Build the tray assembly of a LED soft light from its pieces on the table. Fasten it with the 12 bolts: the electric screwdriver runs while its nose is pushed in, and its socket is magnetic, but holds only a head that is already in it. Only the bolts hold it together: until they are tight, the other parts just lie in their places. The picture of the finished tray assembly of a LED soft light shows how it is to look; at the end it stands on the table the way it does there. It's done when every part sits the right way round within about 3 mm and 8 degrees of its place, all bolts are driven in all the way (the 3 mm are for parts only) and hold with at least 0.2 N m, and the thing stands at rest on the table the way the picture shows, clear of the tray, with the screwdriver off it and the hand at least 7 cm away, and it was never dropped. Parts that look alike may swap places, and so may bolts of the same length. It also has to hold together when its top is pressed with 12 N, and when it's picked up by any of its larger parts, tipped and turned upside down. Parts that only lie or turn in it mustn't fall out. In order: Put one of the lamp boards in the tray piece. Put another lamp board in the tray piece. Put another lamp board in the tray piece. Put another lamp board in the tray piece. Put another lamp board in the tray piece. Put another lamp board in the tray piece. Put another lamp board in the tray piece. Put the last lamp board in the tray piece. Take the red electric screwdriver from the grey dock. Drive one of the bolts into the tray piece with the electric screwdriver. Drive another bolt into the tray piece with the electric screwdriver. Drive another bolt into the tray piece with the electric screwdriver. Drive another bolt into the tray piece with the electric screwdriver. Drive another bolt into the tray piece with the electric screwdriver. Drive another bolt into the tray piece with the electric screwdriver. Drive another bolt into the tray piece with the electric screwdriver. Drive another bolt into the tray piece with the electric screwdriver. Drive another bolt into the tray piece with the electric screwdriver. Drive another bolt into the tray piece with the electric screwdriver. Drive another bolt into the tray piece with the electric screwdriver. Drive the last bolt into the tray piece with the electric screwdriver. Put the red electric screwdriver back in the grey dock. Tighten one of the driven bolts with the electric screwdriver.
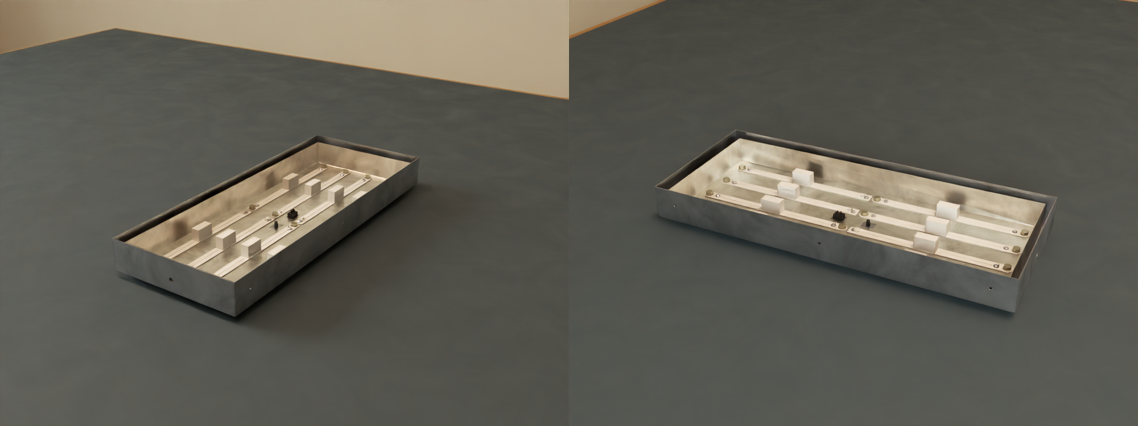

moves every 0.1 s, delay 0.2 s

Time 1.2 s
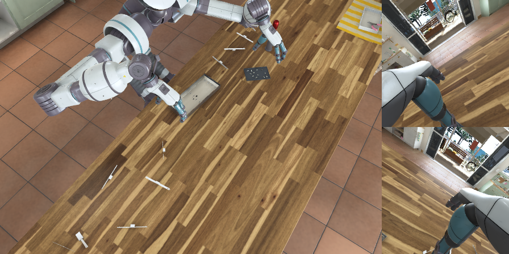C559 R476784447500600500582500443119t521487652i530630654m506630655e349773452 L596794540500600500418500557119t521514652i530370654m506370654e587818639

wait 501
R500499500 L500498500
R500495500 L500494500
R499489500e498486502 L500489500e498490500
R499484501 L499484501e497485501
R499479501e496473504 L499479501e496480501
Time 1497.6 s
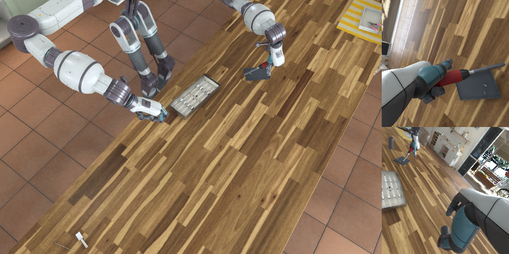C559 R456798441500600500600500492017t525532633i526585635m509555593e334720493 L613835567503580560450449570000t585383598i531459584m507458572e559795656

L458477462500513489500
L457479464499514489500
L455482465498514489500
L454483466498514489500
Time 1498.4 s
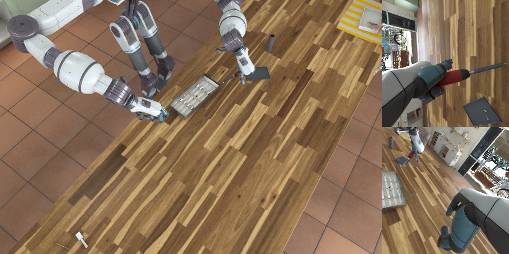C559 R456798440500600500600500492017t525532633i526585635m509555593e334720493 L578819536552571547466466588000t585383598i531459584m507458572e554796643

L451486473495514489500
L449489475494515490500
L449489476493515490500e494501487
L448490479493515490500
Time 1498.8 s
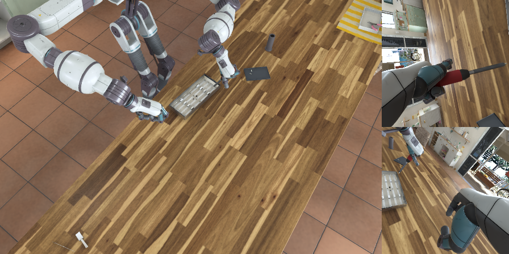C559 R456798441500600500600500492017t525532633i526585635m509555593e334720493 L559813524571563530480477595000t585383598i531459584m507458572e551796636

L446491480493515491500
L445493482492515491500
L445496483491515491500e491504492
L445498484490515492500
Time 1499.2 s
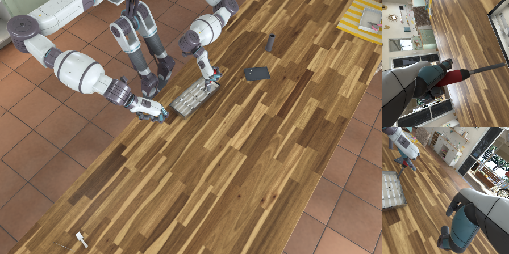C559 R456798440500600500600500492017t525532633i526585635m509555593e334720493 L537808514584554507499489599000t585383598i531459584m507458572e548797631

L445498484491514493500
L446502484492513494500e486506486
L449505483493511495500
L454511483495508497500
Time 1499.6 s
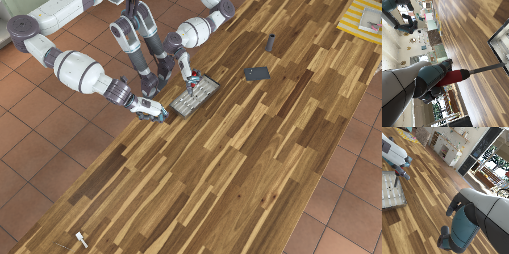C559 R456798441500600500600500492017t525532633i526585635m509555593e334720493 L514807506589542483518501598000t585383598i531459584m507458572e543800627

L461517483e477508483
L473522487499502500500
L487525493
L497523499
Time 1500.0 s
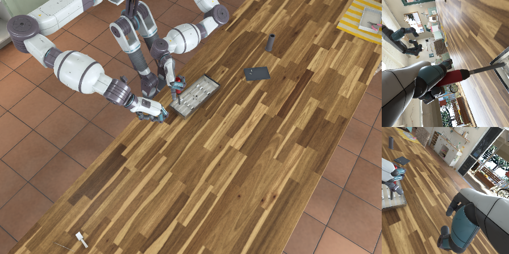C559 R456797440500600500600500492017t525532633i526585635m509555593e334720493 L496812498589537473527506596000t585383598i531459584m507458572e535803620

L501515501
L501506501
hold
hold
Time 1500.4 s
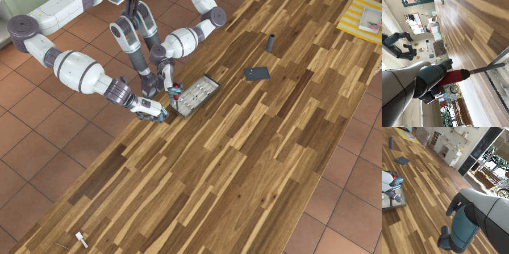C559 R457797440500600500600500492017t525532633i526585635m509555593e334719493 L495820497589536472528506596000t585383598i531459584m507458572e531806620

hold
hold
hold
hold
L500500500
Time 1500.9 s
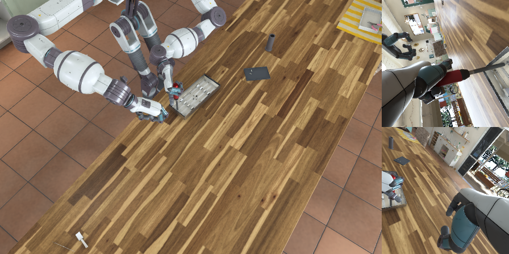C559 R456798440500600500600500492017t525532633i526585635m509555593e333719493 L495821497589536472528506596000t585383598i531459584m507458572e531806620

L500500500501500501500
hold
hold
hold
hold
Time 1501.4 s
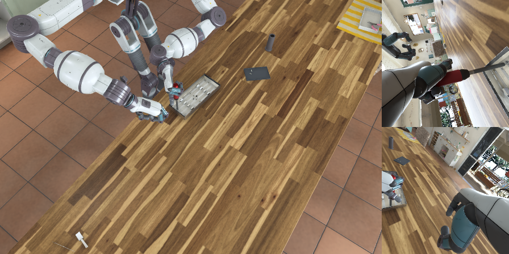C559 R456798440500600500600500492017t525532633i526585635m509555593e334719493 L495821497589537472528505596000t585383598i531459584m507458572e531806620

hold
hold
hold
hold
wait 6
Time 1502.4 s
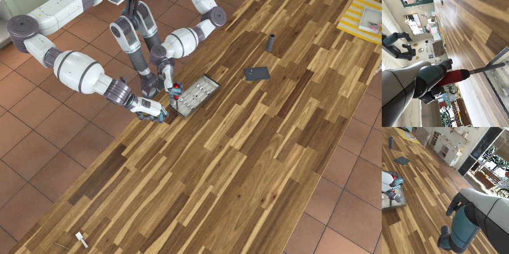C559 R456798440500600500600500492017t525532633i526585635m509555593e334719493 L495821497589537472528505596000t585383598i531459584m507458572e531806620

hold
hold
hold
hold
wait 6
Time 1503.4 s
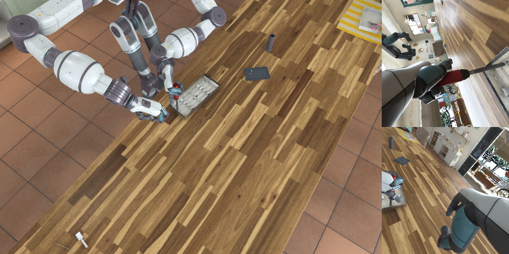C559 R456798440500600500600500492017t525532633i526585635m509555593e334719493 L495821497589537472528505596000t585383598i531459584m507458572e531806620

hold
hold
hold
hold
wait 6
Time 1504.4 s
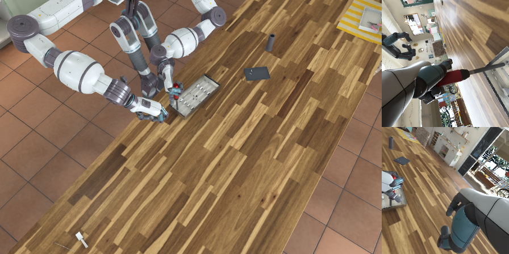C559 R456798440500600500600500492017t525532633i526585635m509555593e334719493 L495821497589537472528505596000t585383598i531459584m507458572e531806620

hold
hold
hold
hold
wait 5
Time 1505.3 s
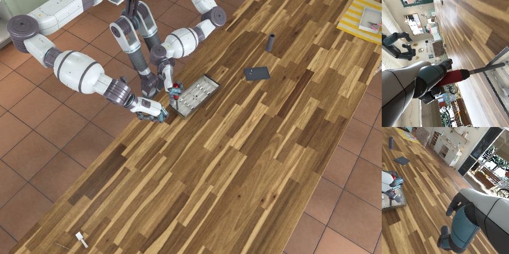C559 R456798440500600500600500492017t525532633i526585635m509555593e334719493 L495821497589537472528505596000t585383598i531459584m507458572e531806620

hold
hold
hold
hold
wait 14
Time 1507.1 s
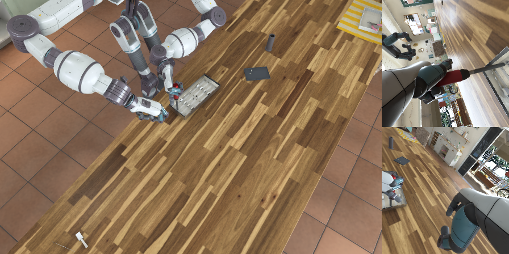C559 R456798440500600500600500492017t525532633i526585635m509555593e334719493 L495821497589537472528505596000t585383598i531459584m507458572e531806620

hold
hold
hold
hold
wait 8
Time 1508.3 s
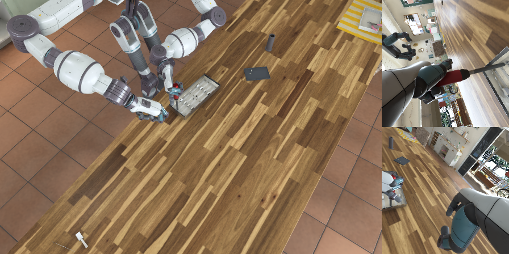C559 R456798440500600500600500492017t525532633i526585635m509555593e334719493 L495821497589537472528505596000t585383598i531459584m507458572e531806620

hold
hold
hold
hold
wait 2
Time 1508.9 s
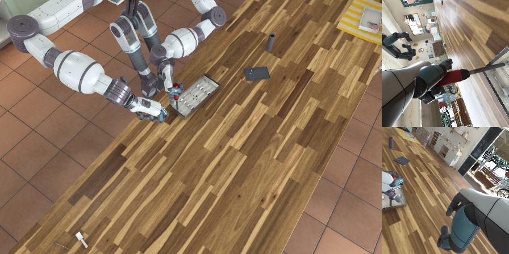C559 R456798440500600500600500492017t525532633i526585635m509555593e334719493 L495821497589537472528505596000t585383598i531459584m507458572e531806620

hold
hold
hold
hold
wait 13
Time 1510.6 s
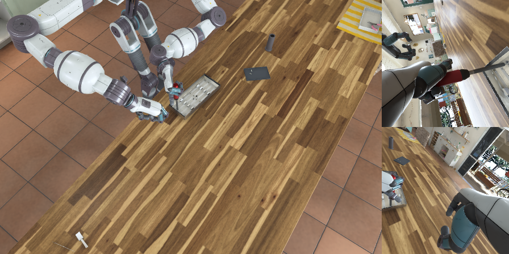C559 R456798440500600500600500492017t525532633i526585635m509555593e334719493 L495821497589537472528505596000t585383598i531459584m507458572e531806620

hold
hold
hold
hold
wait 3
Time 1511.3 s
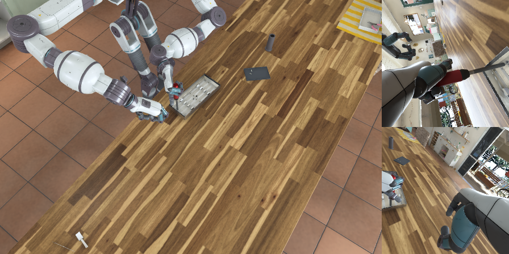C559 R456798440500600500600500492017t525532633i526585635m509555593e334719493 L495821497589537472528505596000t585383598i531459584m507458572e531806620

hold
hold
hold
hold
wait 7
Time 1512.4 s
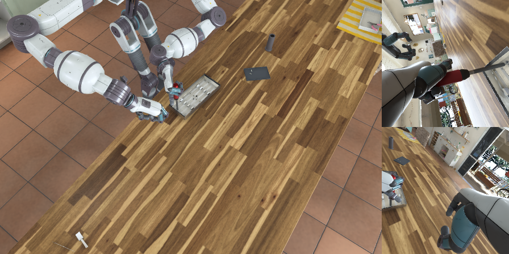C559 R456798440500600500600500492017t525532633i526585635m509555593e334719493 L495821497589537472528505596000t585383598i531459584m507458572e531806620

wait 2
L499499499
L499500499
L498501499
hold
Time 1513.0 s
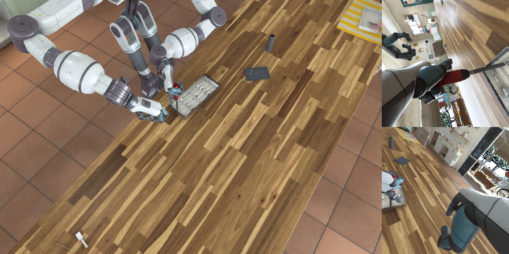C559 R456798440500600500600500492017t525532633i526585635m509555593e334719493 L494821497589537472528505596000t585383598i531459584m507458572e531806620

L499502499
L500502500e502499499
L500503500
L500502500
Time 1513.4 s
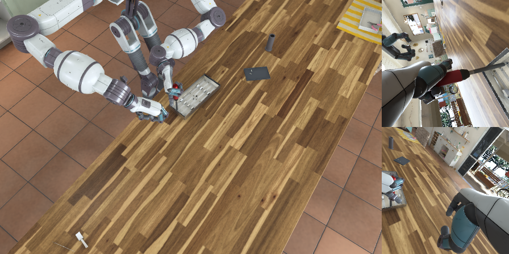C559 R456798440500600500600500492017t525532633i526585635m509555593e334719493 L494822496589537472528505596000t585383598i531459584m507458572e530807620

L500501500
L500501501
L500501501
L500501500
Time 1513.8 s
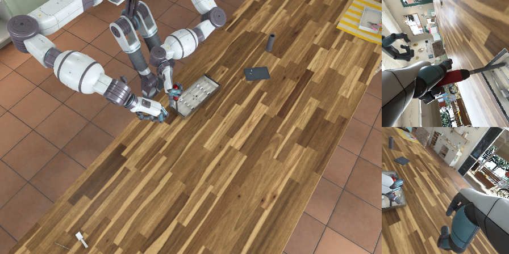C559 R456797440500600500600500492017t525532633i526585635m509555593e334720493 L494823496589537472528505596000t585383598i531459584m507458572e530807620

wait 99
L499499500
L499497500
L499495499
L500495499
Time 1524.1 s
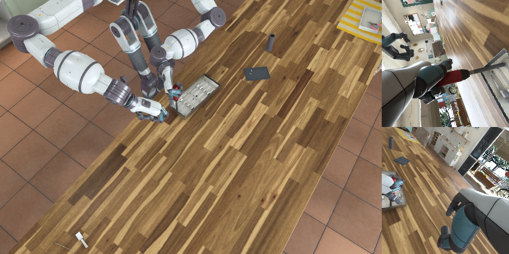C559 R456798440500600500600500492017t525532633i526585635m509555593e334720493 L494823496589537472528505596000t585383598i531459584m507458572e530807620

L500496500
hold
hold
hold
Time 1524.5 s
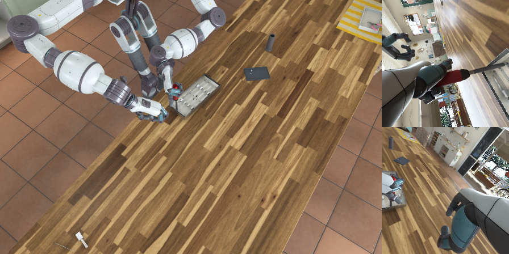C559 R456797440500600500600500492017t525532633i526585635m509555593e333720493 L494822496589537472528505596000t585383598i531459584m507458572e530806619

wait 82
L500500500
hold
L500501500
L500502500
L500502501
L500502501
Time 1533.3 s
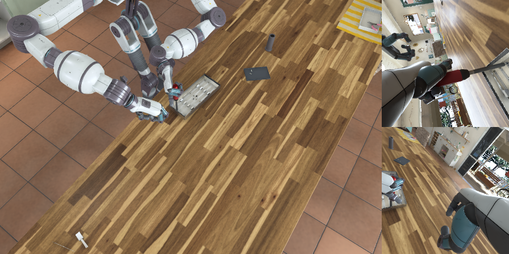C559 R456798440500600500600500492017t525532633i526585635m509555593e334720493 L494822496589537472528505596000t585383598i531459584m507458572e530806619

hold
L500502500
hold
hold
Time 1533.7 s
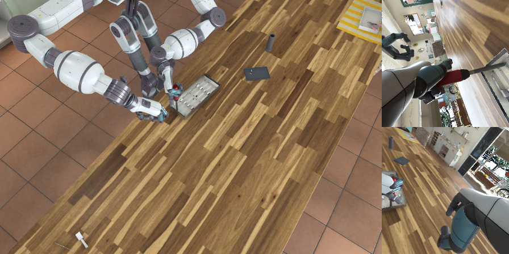C559 R456798440500600500600500492017t525532633i526585635m509555593e334720493 L494823496589537472528505596000t585383598i531459584m507458572e530807620

L500499500
hold
hold
hold
hold
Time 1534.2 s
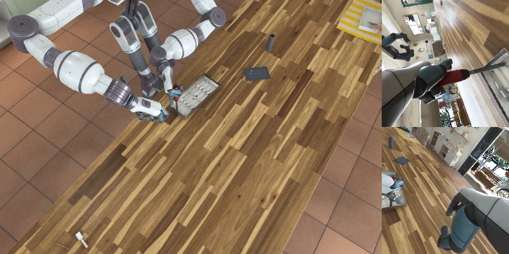C559 R456798440500600500600500492017t525532633i526585635m509555593e334720493 L494823496589537472528505596000t585383598i531459584m507458572e530807620

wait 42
L499500501
L498500501
hold
L499501500
hold
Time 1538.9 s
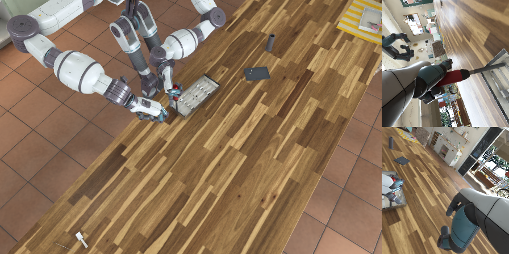C559 R456798440500600500600500492017t525532633i526585635m509555593e334720493 L494823496589537472528505596000t585383598i531459584m507458572e530807620

hold
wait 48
L501501501
L501502501
L501503501499500500500
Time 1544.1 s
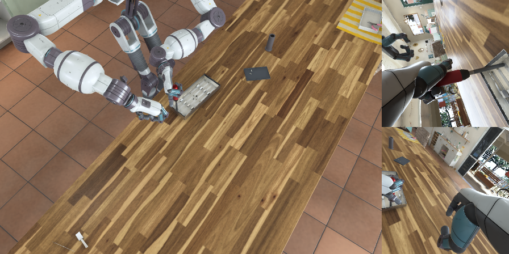C559 R456797440500600500600500492017t525532633i526585635m509555593e334720493 L494823496589537472528505596000t585383598i531459584m507458572e530807620

L501503500
L502504500
L502504500500500500500
L502505500
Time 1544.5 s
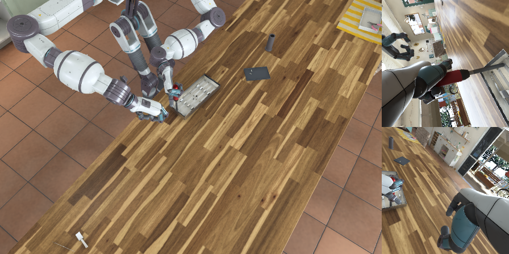C559 R456797441500600500600500492017t525532633i526585635m509555593e334720493 L494824497588537472528507596000t585383598i531459584m507458572e530808621

hold
hold
hold
L501504500
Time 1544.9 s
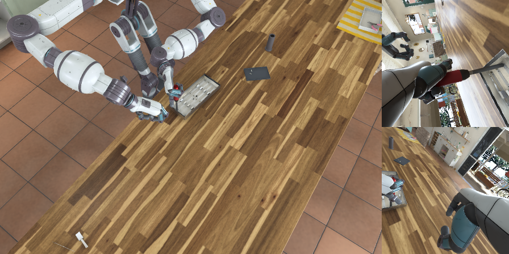C559 R456797441500600500600500492017t525532633i526585635m509555593e334720493 L495824497588538472528507596000t585383598i531459584m507458572e530808621

hold
hold
hold
L500504500
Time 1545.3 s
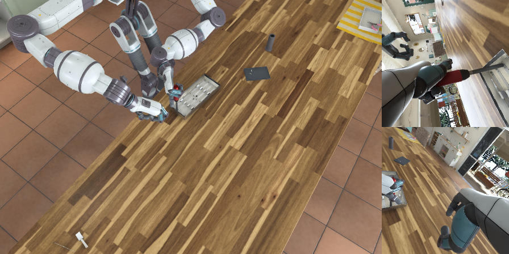C559 R456797441500600500600500492017t525532633i526585635m509555593e334720493 L495825497588538472528507596000t585383598i531459584m507458572e530808621

hold
hold
hold
hold
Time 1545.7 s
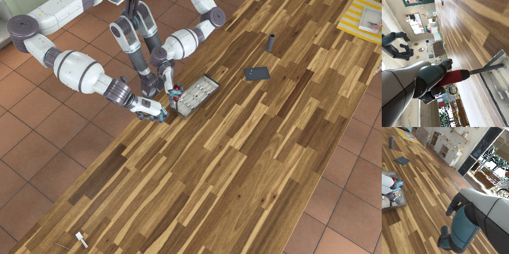C559 R456797441500600500600500492017t525532633i526585635m509555593e334720493 L495825497588538472528507596000t585383598i531459584m507458571e530808621

L500504500
hold
hold
L501504500
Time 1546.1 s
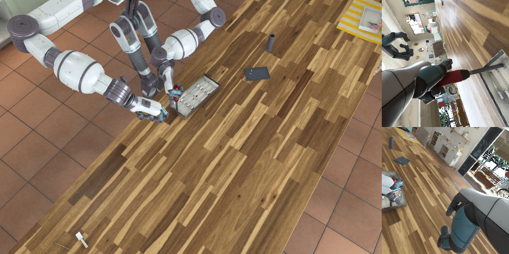C559 R456797441500600500600500492017t525532633i526585635m509555593e334720493 L495825497588538472528507596000t585383598i531459584m507458571e530808621

hold
hold
L501504499
hold
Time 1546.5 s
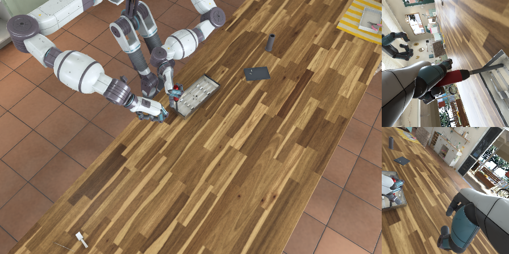C559 R456797441500600500600500492017t525532633i526585635m509555593e334720493 L495825497588538472528507596000t585383598i531459584m507458571e530808621

hold
L500504500
hold
hold
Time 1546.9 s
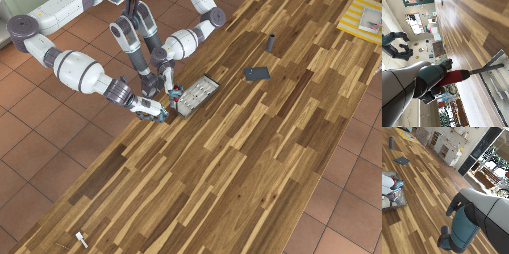C559 R456797441500600500600500492017t525532633i526585635m509555593e334720493 L495825496588539472528507596000t585383598i531459584m507458571e530808621

hold
hold
hold
hold
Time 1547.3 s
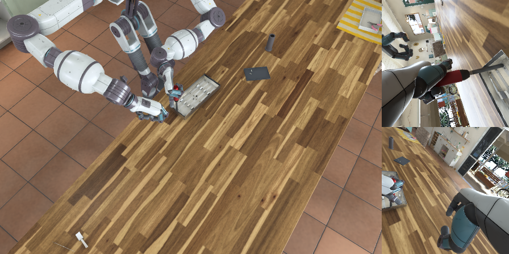C559 R456797441500600500600500492017t525532633i526585635m509555593e334720493 L495825496588538472528507596000t585383598i531459584m507458571e530808621

hold
hold
L500503500
hold
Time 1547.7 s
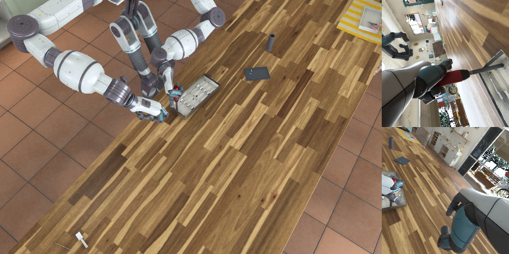C559 R456797441500600500600500492017t525532633i526585635m509555593e334720493 L495825496588538472528507596000t585383598i531460583m507458571e530808621

L501504500
hold
hold
hold
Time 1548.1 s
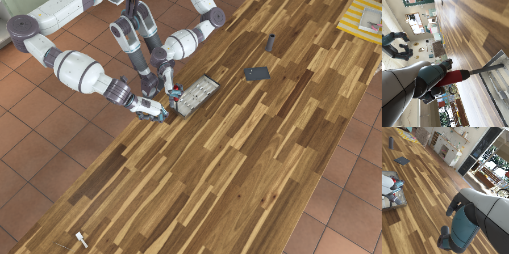C559 R456797441500600500600500492017t525532633i526585635m509555593e334720493 L495825496588538472528507596000t585383598i531459584m507458571e530808621

hold
hold
hold
L502502499501500500500
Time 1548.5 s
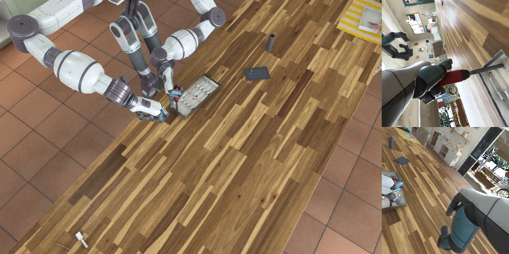C559 R456797441500600500600500492017t525532633i526585635m509555593e334720493 L495825496588539472528507596000t585383598i531459584m507458571e530808621

L505500496503500503500
L510501492506500507500
L517505487509500511500
L522509484511500515500e507490495
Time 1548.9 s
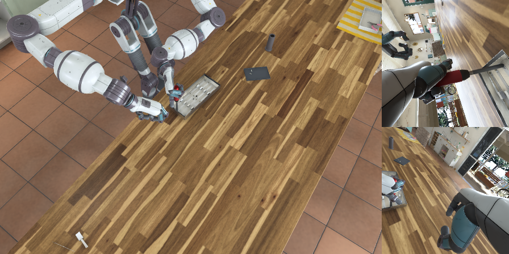C559 R456797441500600500600500492017t525532633i526585635m509555593e334720493 L495825496587541473528506596000t585383598i531459584m507458571e530808621

L523512483511500517500
L523514484511501516500
L521514486511501516500
L517510489508500513500
